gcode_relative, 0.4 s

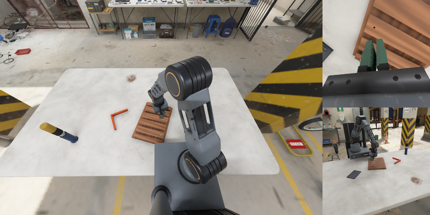R 390 144 84, -15 -21 -97, -31 94 -16, 6. Base. Camera 11 164 733, 55 -2 -83, -3 -100 0

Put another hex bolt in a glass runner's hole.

G91 G1 X-46.5 Y74.4 Z-3.8 A5.9 B-12.6 C-8.3 S0.1
